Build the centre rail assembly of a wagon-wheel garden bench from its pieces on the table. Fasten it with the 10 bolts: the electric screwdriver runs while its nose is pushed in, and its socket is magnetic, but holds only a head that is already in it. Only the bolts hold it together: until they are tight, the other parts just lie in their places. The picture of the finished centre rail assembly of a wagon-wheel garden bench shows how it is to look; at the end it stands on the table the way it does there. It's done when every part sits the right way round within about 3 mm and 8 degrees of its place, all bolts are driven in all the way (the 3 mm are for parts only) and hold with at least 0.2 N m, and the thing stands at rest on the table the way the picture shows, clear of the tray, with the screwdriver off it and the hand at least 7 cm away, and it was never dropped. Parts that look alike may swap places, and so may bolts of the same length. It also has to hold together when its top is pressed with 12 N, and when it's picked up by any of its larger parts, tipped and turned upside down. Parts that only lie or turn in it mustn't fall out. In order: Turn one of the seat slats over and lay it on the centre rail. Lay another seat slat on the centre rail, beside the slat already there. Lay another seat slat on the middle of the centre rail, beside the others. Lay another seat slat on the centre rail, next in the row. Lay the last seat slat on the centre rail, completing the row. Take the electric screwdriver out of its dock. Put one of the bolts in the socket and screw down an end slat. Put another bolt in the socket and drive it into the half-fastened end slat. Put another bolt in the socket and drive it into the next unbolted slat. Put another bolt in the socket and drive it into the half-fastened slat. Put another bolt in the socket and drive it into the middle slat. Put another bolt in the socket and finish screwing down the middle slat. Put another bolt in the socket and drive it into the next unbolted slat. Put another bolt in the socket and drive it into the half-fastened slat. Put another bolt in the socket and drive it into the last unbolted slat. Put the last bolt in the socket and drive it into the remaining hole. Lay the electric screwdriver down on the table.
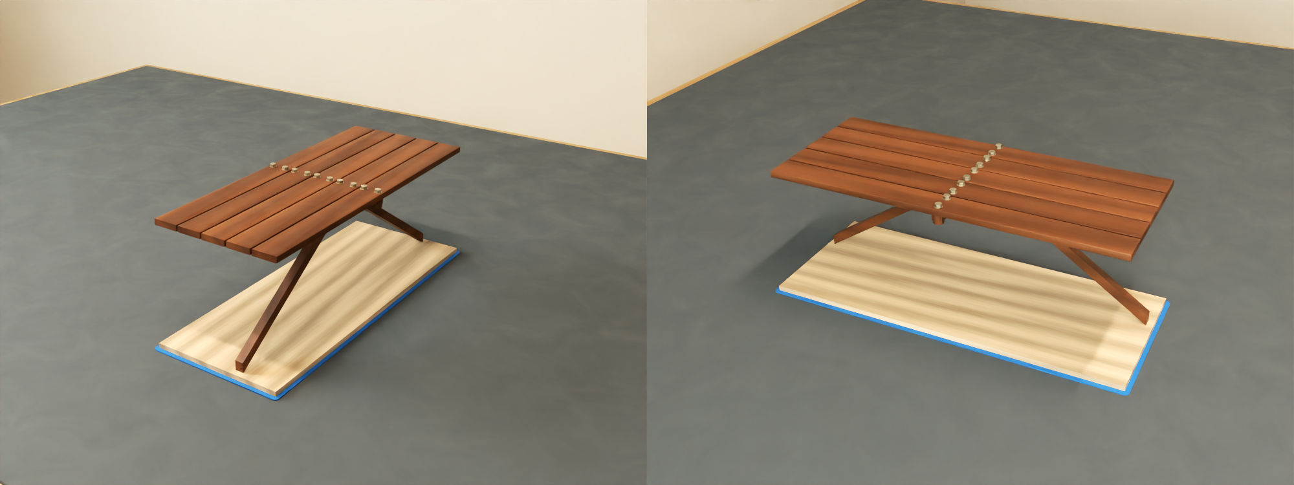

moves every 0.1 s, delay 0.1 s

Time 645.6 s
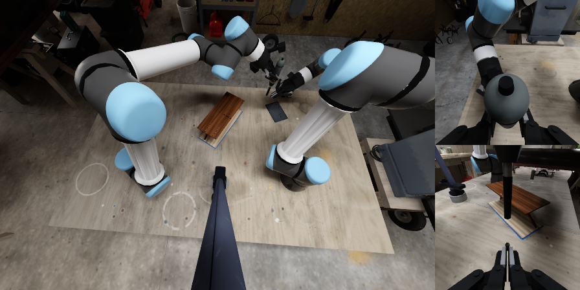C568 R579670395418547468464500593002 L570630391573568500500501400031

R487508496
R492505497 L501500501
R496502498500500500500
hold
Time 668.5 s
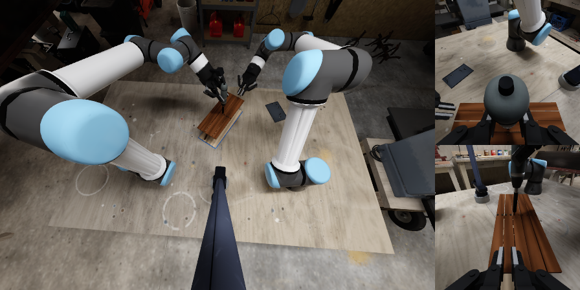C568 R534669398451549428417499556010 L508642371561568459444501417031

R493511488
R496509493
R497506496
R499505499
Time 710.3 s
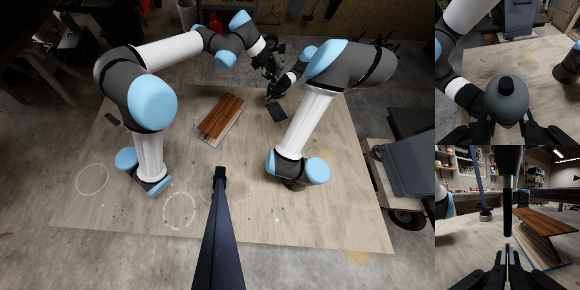C568 R574673394425516435435500576002 L572633391570568477468501405031

L500506501
L500505500
L500503500
L500502500
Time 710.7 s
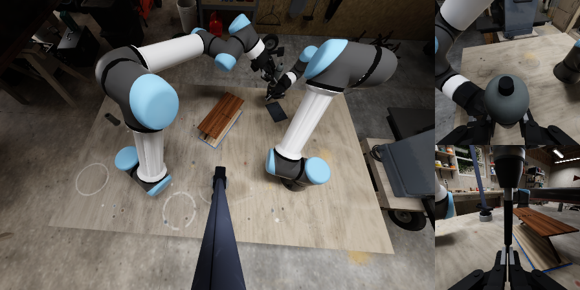C568 R574673394425516435435500576002 L572636391570568477468501405031

L500502500
R500500500500502500500 L500502500
R500499499500506500500
R500499500500503500500
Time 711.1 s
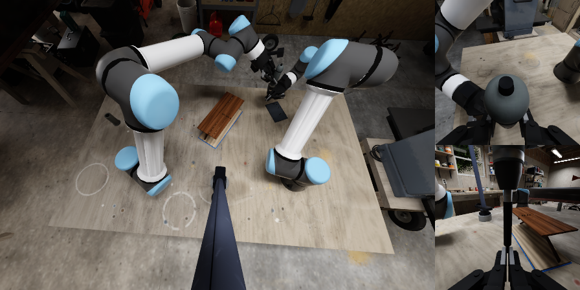C568 R574673394423516438438500578002 L572637391570568477468500405031

R499499501500494500500
R500500501500492500500
R500500500500499500500 L500500500
R500500499500504500500
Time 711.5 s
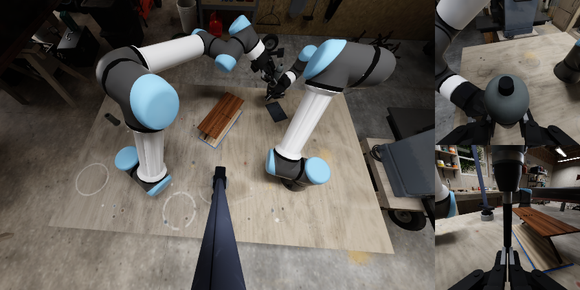C568 R574673394426516434434500575002 L572637391570568477468501405031

L500499501
R500499500 L500499500
hold
hold
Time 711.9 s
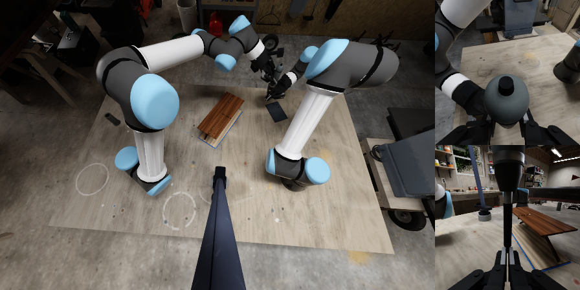C568 R574673394425516436436500576002 L572636391570568477468501405031

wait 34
R500500500500500500514
R500500500500500500504
hold
R502500502 L500496500
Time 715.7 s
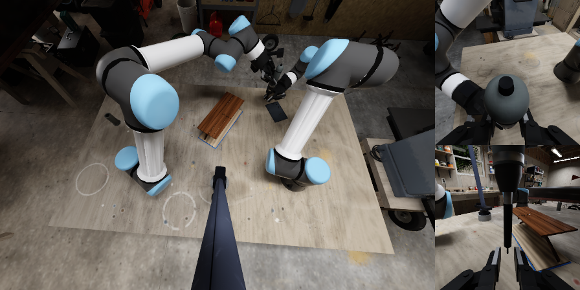C568 R574673394425516436436500576010 L572637391570568477468501405031

R505499504 L500492500
R509498507 L494491499
R513497511 L485493496500502500500
R510495515501499499500 L475495494500503499500
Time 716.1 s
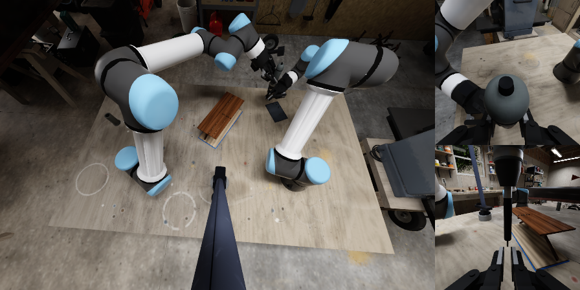C568 R576672395425516436436500576010 L571634391570568477468501405031

R500491518503497498500 L468498491500504500500
R485487518505495496500 L462499490500505500500
R471485516507493494500 L456499488500506500500
R461483514508492493500 L451499487500506500500
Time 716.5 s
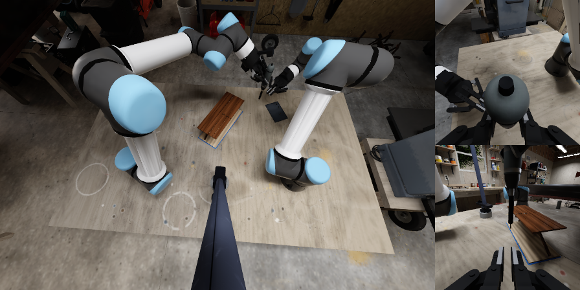C568 R574668404429524434432499573010 L555633387569567473463502407031

R458483514508491492500 L449499486500507501500
R459484513508492493500 L450500486499507501500
R460484513508493493500 L450499486499507501500
R463486511507493494500 L450499486500507501500
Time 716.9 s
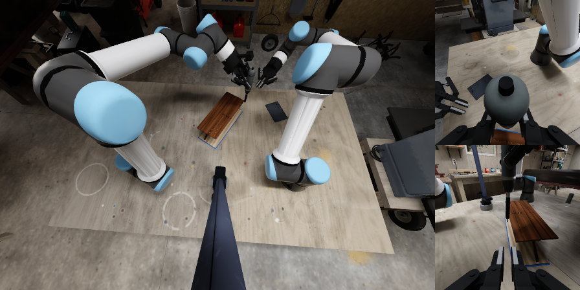C568 R559661409440538429423499564010 L536634382567567468456502410031

R467489508506494495500 L450499486500507501500
R475497502504496497500 L455500488499507501500
R482505494503498498500 L460500489499506501500
R489509490 L470505492500504501500
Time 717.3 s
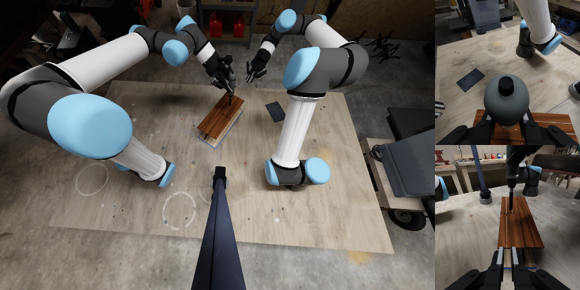C568 R544657412451549428417500556010 L513634376564567462447502415031

R493507491 L481512495500503501500
R497504495 L491514498
L497512499
L499507500
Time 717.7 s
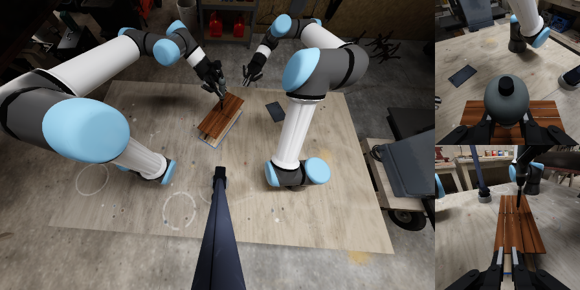C568 R541660409451550428417500556010 L506638374562568460444502417031

hold
L500500500
hold
hold
hold
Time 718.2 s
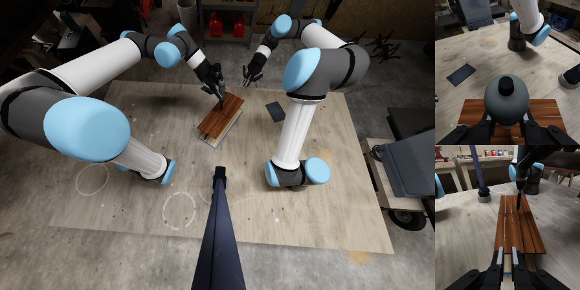C568 R541660409451550428417500556010 L506640374562568460444502417031

hold
hold
hold
hold
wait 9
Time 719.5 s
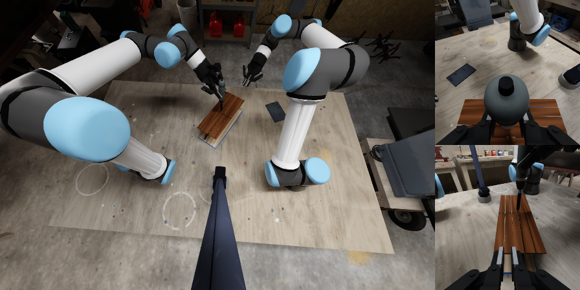C568 R541660409451550428417500556010 L506640374562568460444502417031

hold
hold
hold
hold
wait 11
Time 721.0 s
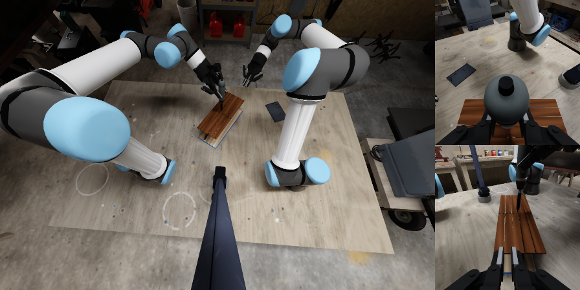C568 R541660409451550428417500556010 L506640374562568460444502417031

hold
hold
hold
hold
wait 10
